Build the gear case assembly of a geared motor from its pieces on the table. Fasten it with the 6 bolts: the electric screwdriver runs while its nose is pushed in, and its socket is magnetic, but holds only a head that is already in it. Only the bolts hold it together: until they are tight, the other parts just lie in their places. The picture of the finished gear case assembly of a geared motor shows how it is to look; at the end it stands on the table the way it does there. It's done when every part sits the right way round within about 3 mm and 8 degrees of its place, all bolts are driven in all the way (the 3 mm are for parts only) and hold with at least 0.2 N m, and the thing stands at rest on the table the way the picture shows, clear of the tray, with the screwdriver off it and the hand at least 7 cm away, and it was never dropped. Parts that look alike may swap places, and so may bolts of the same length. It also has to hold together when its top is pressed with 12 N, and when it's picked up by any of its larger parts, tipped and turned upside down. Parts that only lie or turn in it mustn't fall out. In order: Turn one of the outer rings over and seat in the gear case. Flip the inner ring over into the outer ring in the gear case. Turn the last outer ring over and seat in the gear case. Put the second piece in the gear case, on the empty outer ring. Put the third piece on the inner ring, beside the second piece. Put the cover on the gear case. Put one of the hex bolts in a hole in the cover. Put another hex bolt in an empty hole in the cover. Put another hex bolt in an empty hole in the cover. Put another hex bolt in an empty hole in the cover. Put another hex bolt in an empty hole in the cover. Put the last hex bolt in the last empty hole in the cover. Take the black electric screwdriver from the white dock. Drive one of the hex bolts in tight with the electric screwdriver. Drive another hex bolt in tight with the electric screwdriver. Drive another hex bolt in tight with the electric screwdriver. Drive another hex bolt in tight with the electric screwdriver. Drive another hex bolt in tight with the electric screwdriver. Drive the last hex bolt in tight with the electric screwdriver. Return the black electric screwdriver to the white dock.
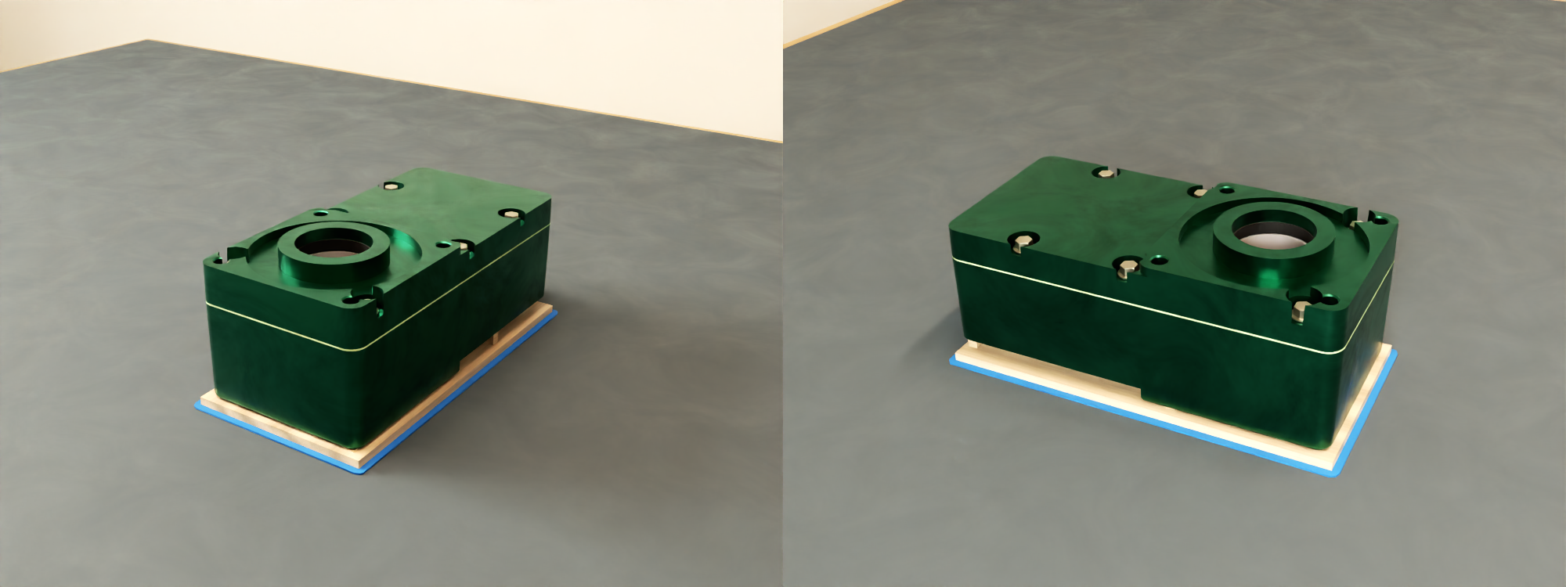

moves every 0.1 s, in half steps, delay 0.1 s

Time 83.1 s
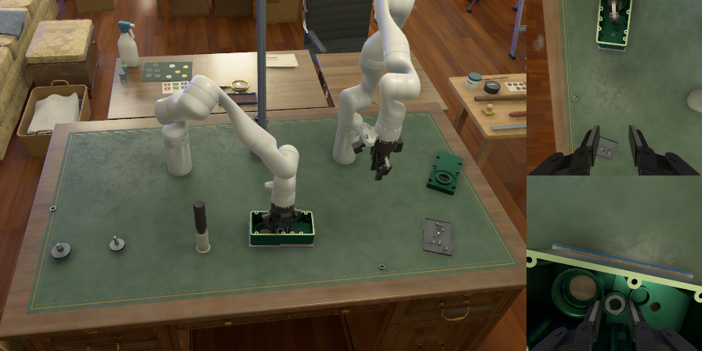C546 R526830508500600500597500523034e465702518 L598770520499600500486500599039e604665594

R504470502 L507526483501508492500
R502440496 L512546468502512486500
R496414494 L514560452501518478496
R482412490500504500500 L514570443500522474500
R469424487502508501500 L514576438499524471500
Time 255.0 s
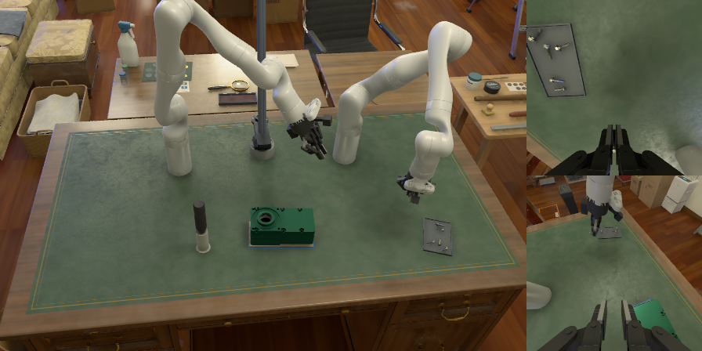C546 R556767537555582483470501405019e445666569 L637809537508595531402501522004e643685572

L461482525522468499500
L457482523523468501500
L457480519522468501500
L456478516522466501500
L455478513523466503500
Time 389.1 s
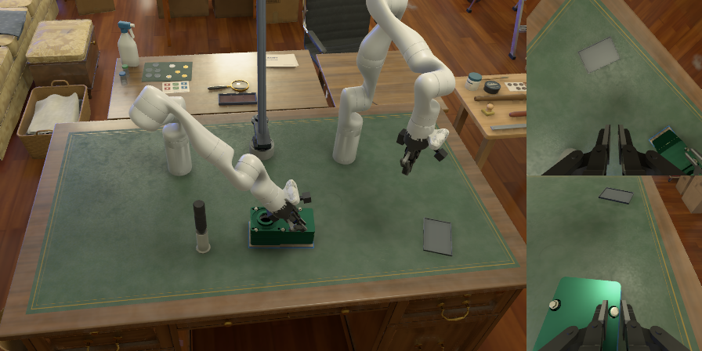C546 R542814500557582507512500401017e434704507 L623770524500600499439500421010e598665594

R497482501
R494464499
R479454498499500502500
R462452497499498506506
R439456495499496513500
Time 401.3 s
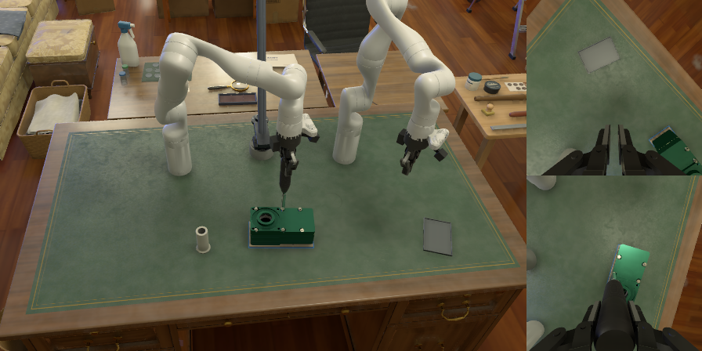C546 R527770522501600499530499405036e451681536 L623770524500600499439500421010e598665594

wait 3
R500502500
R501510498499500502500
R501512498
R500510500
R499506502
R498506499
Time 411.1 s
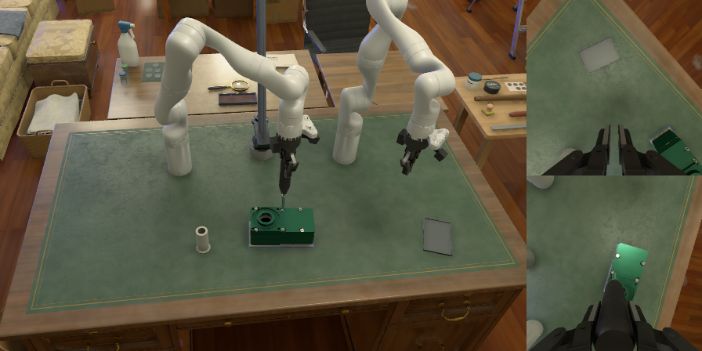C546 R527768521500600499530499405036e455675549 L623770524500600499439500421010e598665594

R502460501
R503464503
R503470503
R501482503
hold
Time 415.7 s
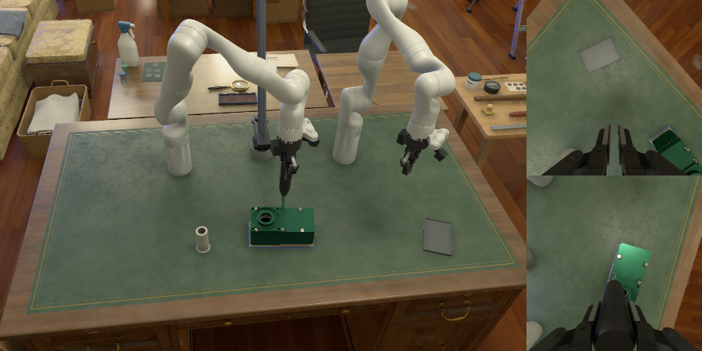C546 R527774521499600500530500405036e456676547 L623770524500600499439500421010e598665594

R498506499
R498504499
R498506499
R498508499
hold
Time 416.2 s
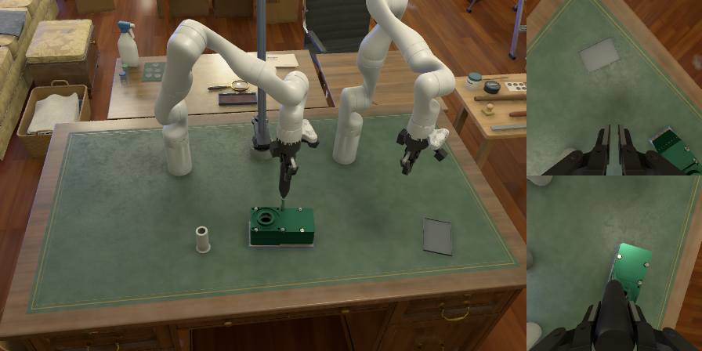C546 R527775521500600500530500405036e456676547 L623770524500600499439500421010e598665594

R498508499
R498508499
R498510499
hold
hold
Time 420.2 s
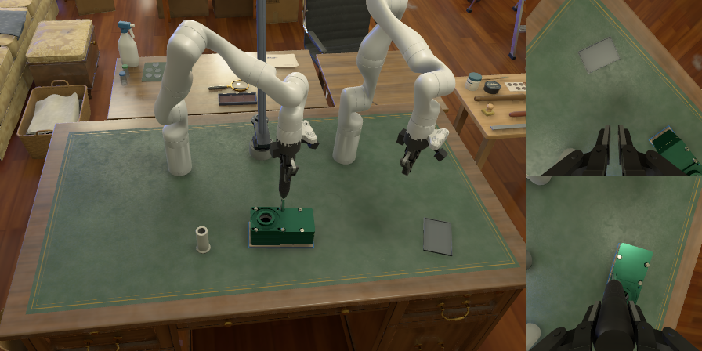C546 R527775521500600500530500405036e457676548 L623770524500600499439500421010e598665594

hold
hold
R498500499
R498484499
R497466497
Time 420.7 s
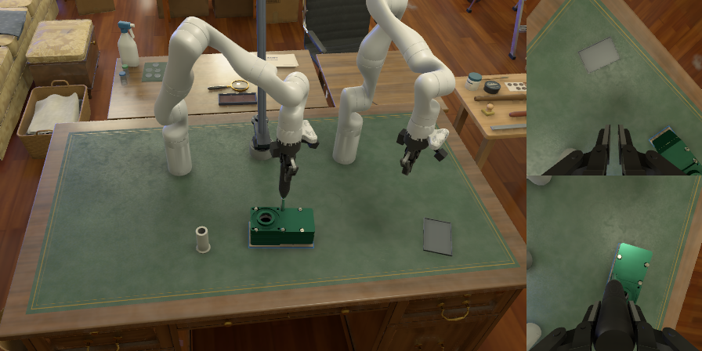C546 R527774521500600500530500405036e457676550 L623770524500600499439500421010e598665594

R497452492
R498450469
R500472444
R496486420
R495490415
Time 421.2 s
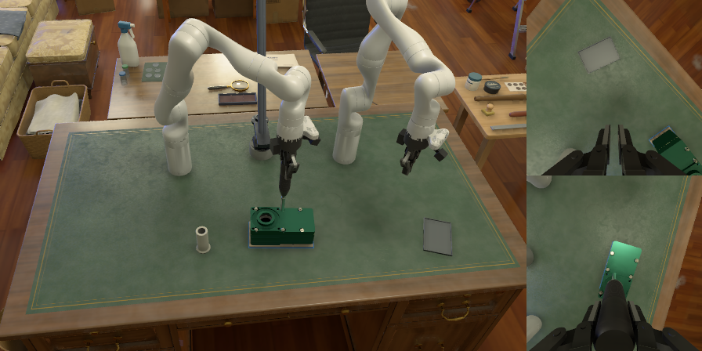C546 R527766511499600500530500405036e458678546 L623770524500600499439500421010e598665594

R498500429
R501512448
R502518475
R500516489
R500512500
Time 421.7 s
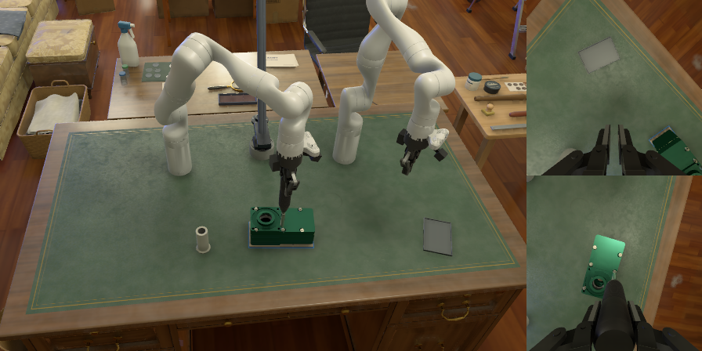C546 R527769499499600500530500405036e461682539 L623770524500600499439500421010e598665594

hold
hold
R500496500
hold
hold
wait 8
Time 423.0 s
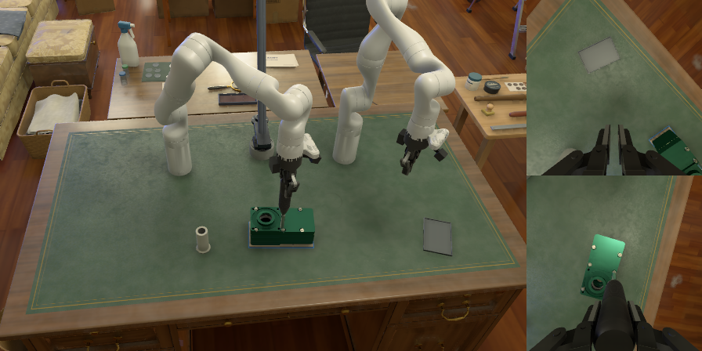C546 R527770499499600500530500405036e461682539 L623770524500600499439500421010e598665594

R502504501
R504510502499500497500
R501514503
R500510500
R500506500
R500508500
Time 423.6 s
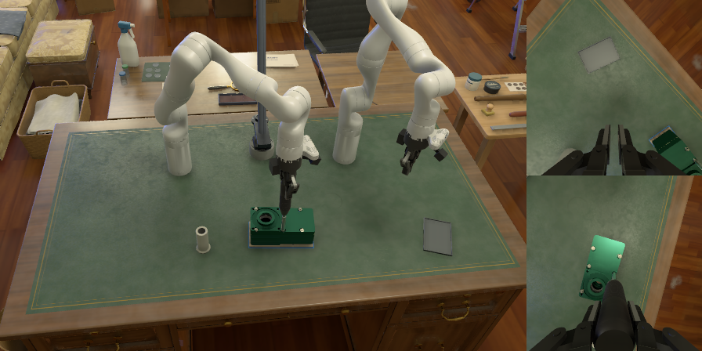C546 R527772500501600499530499405036e460682539 L623770524500600499439500421010e598665594

R500510500
R500510500
R501510498
R503510499
hold
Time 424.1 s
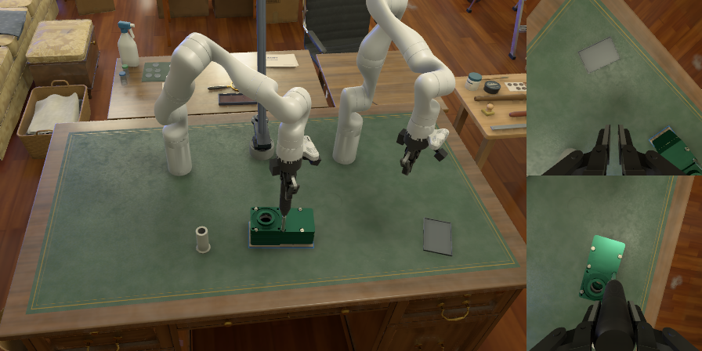C546 R527773500500600499530499405036e461682539 L623770524500600499439500421010e598665594

R500504500
R500508500
R500510500
hold
R500510500
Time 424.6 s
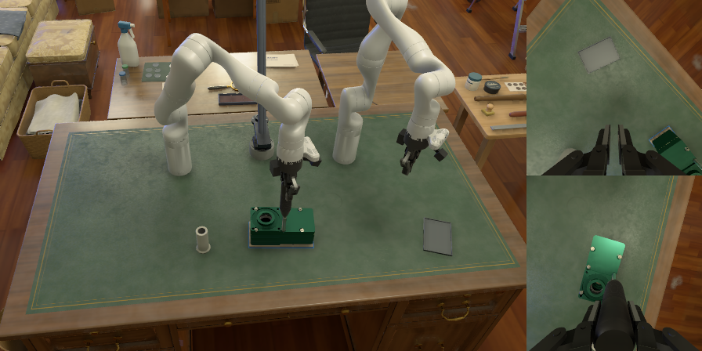C546 R527773500501600499530499405036e461682539 L623770524500600499439500421010e598665594

R500510500
R500512500
hold
hold
R500512500
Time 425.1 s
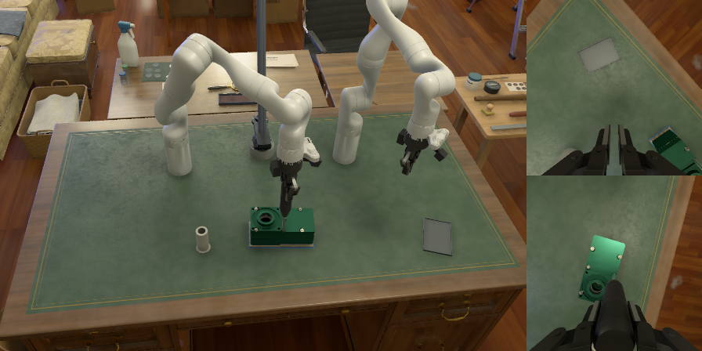C546 R528774500500600499530499405036e461682539 L623770524500600499439500421010e598665594

hold
hold
hold
hold
hold
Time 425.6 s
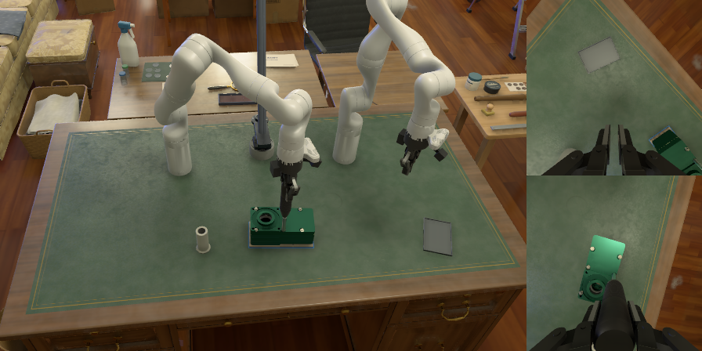C546 R528774500500600499530499405036e461682539 L623770524500600499439500421010e598665594

hold
hold
hold
hold
hold
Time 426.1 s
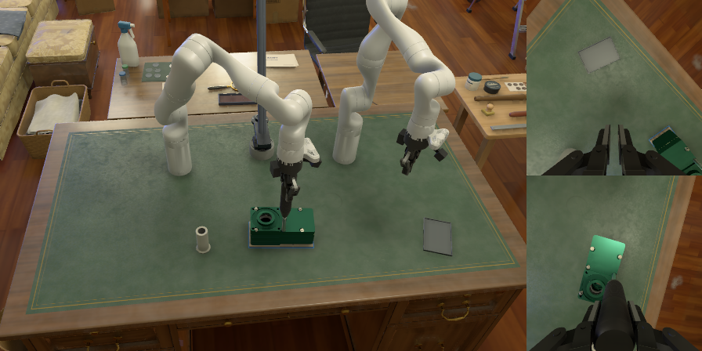C546 R528774500500600499530499405036e461682539 L623770524500600499439500421010e598665594

hold
hold
hold
hold
hold
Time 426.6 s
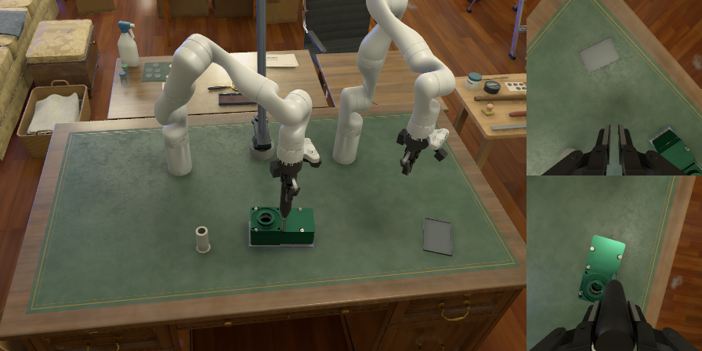C546 R528774500500600499530499405036e461682539 L623770524500600499439500421010e598665594

hold
R500508500
hold
R500508500
hold
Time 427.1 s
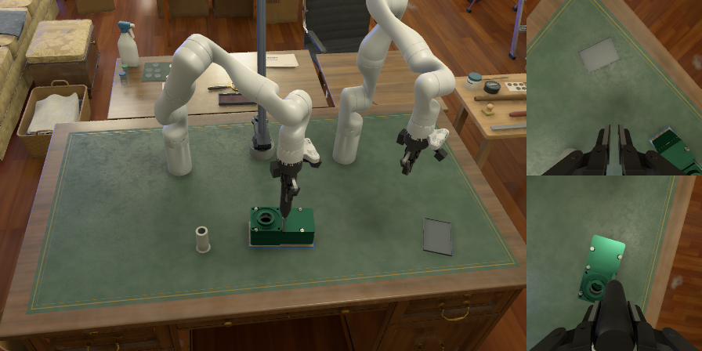C546 R528774500500600499530499405036e461682539 L623770524500600499439500421010e598665594

R500510500
hold
hold
hold
R500508500
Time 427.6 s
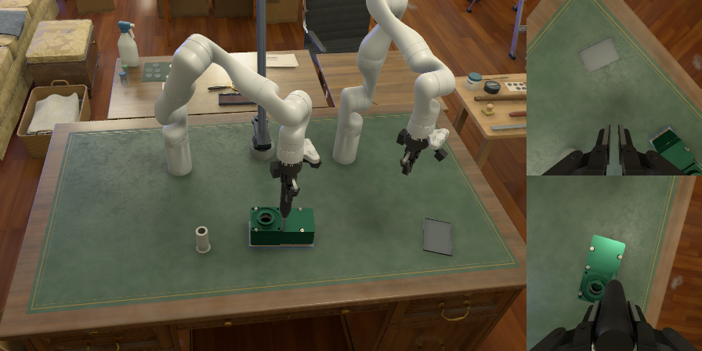C546 R528775500500600499530499405036e461682539 L623770524500600499439500421010e598665594

hold
hold
R500508500
hold
hold
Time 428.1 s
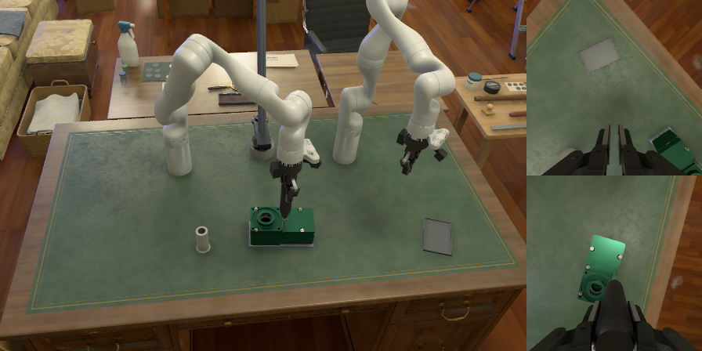C546 R528775500500600499530499405036e461682539 L623770524500600499439500421010e598665594

Re506496511
hold
hold
hold
R500508500
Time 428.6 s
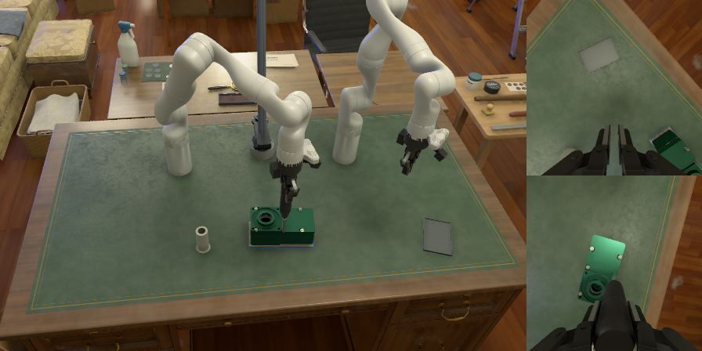C546 R528775500500600499530499405036e462682540 L623770524500600499439500421010e598665594

R500510500
hold
R500510500
hold
R500510500
R500512500
hold
R500510500
hold
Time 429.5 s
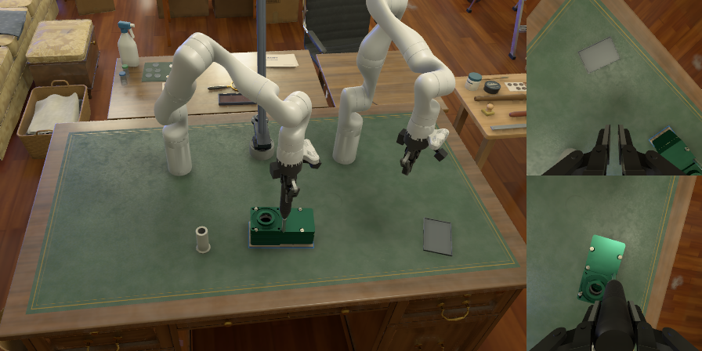C546 R528775500501600499530499405036e462682540 L623770524500600499439500421010e598665594

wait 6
R500506500
R500492500
R498476499
R496460500
R487442510
R472456529
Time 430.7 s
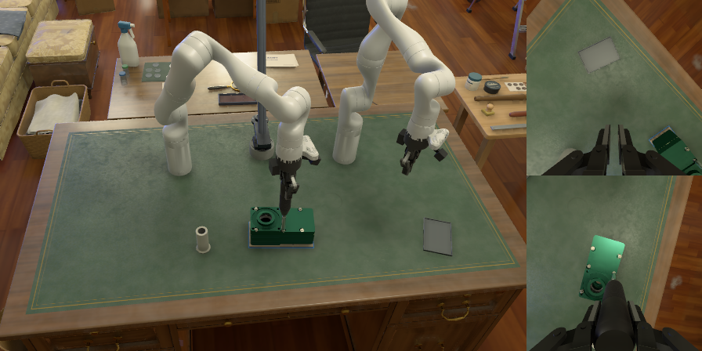C546 R526768500501600499530499405036e460680542 L623770524500600499439500421010e598665594

R453482549
R438492558
R431494564
R433498565
R442500560
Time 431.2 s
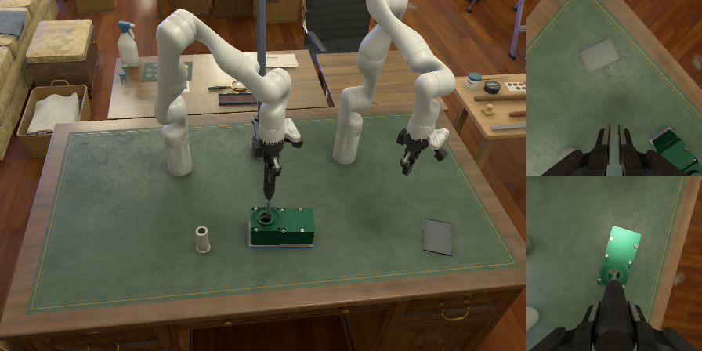C546 R511767515501600499530499405036e446670557 L623770524500600499439500421010e598665594

R457502545
R470508529
R486514513
R496514505
R500508500
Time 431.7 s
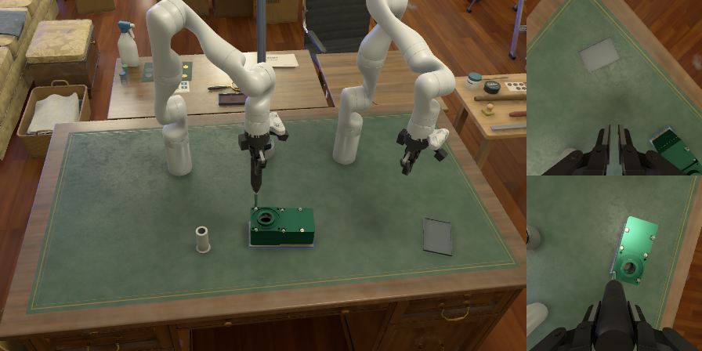C546 R504769522501600499530499405036e441667563 L623770524500600499439500421010e598665594

R500502500
hold
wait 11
R501502498
R502508496502500501500
R501512498
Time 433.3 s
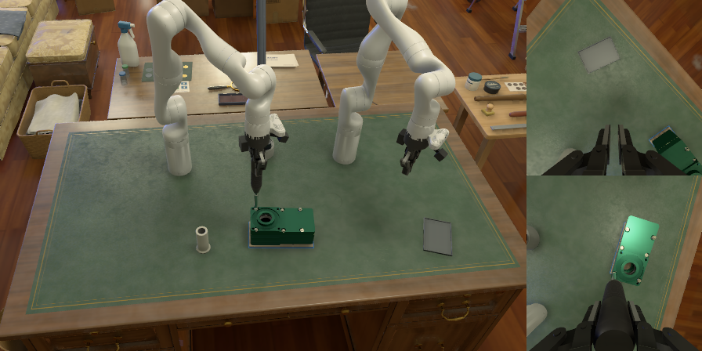C546 R504771521500600500530500405036e442668562 L623770524500600499439500421010e598665594

R501510498
R500506500
hold
R497506501
R498508499
R500508500
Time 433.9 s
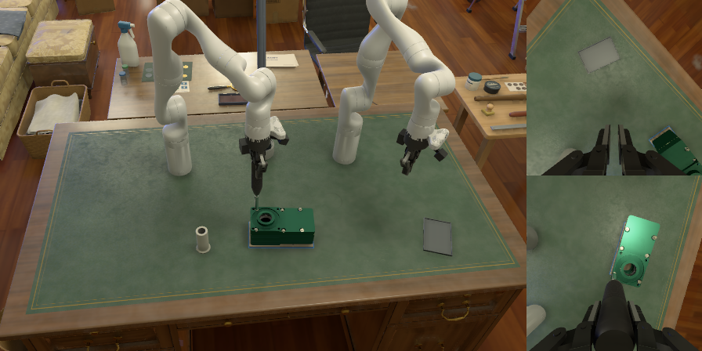C546 R505772521501600500530499405036e442668562 L623770524500600499439500421010e598665594

hold
R500506500
R500508500
R500504500
R500508500
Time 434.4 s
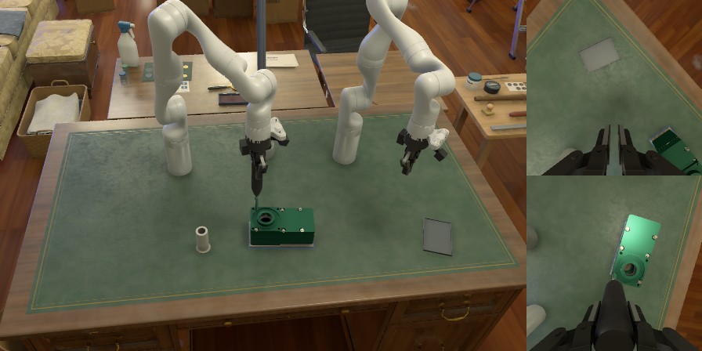C546 R505773521500600500530500405036e443668561 L623770524500600499439500421010e598665594

hold
hold
R498508499
hold
hold
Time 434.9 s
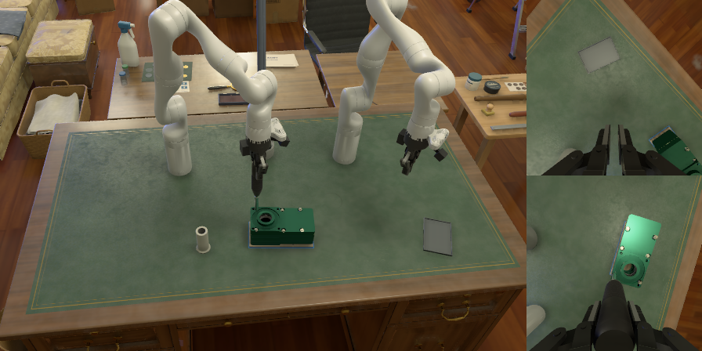C546 R505774521500600500530500405036e443668561 L623770524500600499439500421010e598665594

hold
R500508500
hold
hold
R498508499
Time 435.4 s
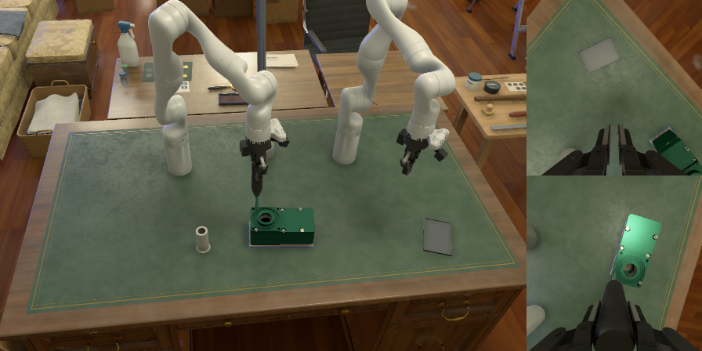C546 R505774521500600500530500405036e443668560 L623770524500600499439500421010e598665594

R498510499
hold
R500508500
hold
R500510500
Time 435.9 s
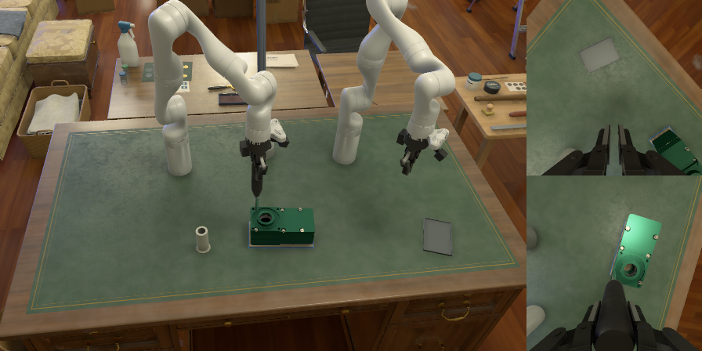C546 R505774521500600500530500405036e443668560 L623770524500600499439500421010e598665594

R500508500
hold
hold
hold
hold
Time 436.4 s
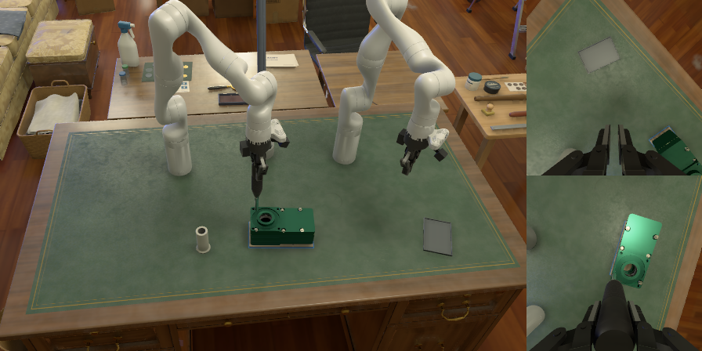C546 R505774521500600500530500405036e443668560 L623770524500600499439500421010e598665594

R498508499
hold
hold
hold
R500508500
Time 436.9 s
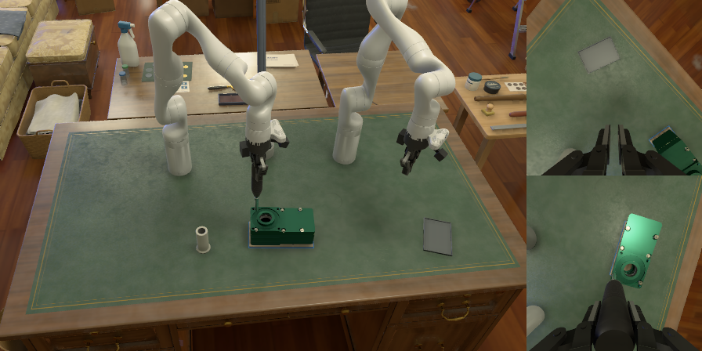C546 R505775521500600500530500405036e443668560 L623770524500600499439500421010e598665594

hold
hold
hold
R500508500
hold
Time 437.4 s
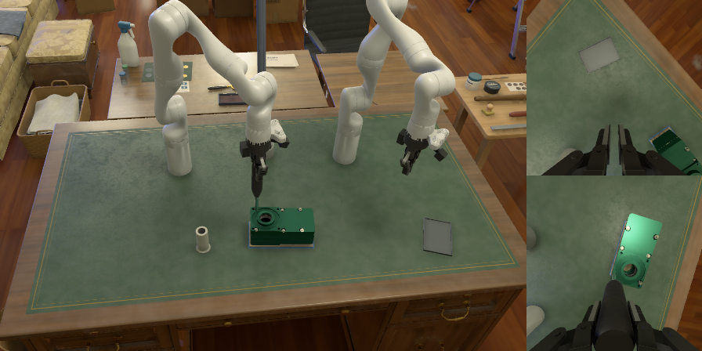C546 R505775521500600500530500405036e443668560 L623770524500600499439500421010e598665594

R498508499
R498508499
hold
R500508500
hold
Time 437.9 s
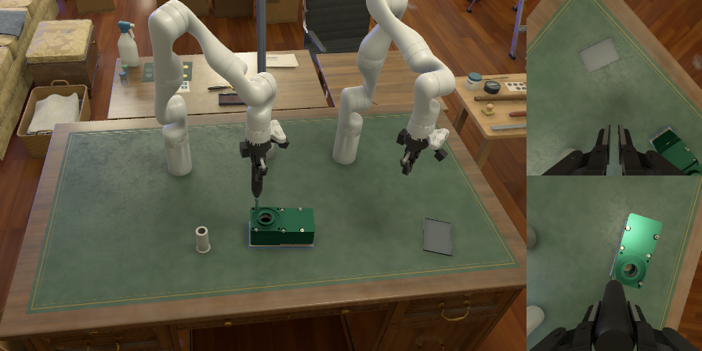C546 R505775521500600500530500405036e443669560 L623770524500600499439500421010e598665594

hold
hold
hold
R498506499
hold
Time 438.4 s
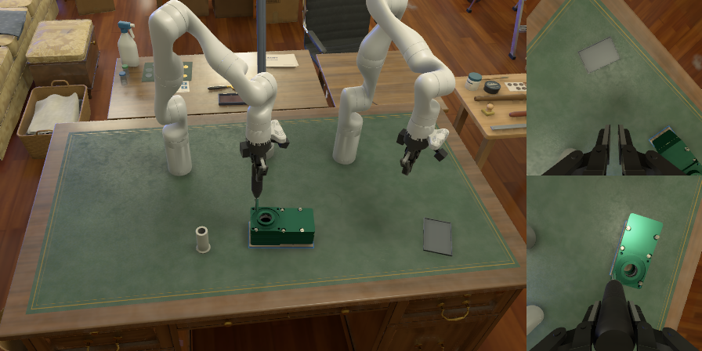C546 R505775521500600500530500405036e443669560 L623770524500600499439500421010e598665594

hold
hold
R500508500
hold
hold
R498508499
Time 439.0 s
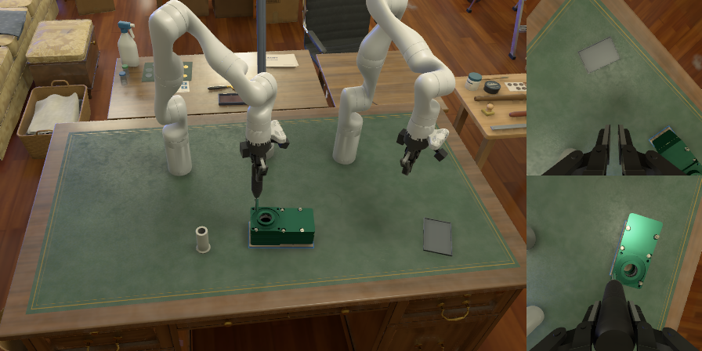C546 R505775521500600500530500405036e443669560 L623770524500600499439500421010e598665594

R498510499
hold
hold
hold
hold
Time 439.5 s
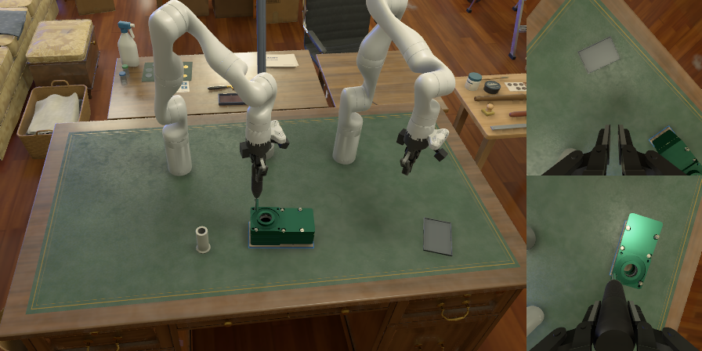C546 R505775521500600500530500405036e443669560 L623770524500600499439500421010e598665594

hold
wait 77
R499502502
R499488502
R500470500
R505454498
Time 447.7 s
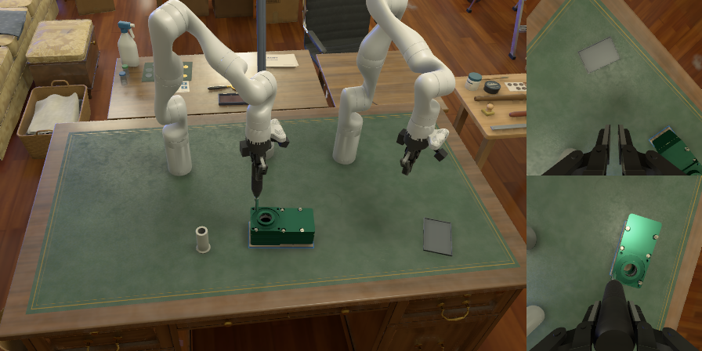C546 R505774521501600500530500405036e442668561 L623770524500600499439500421010e598665594

R522444490
R547464477
R569486462
R581498454
R587500450
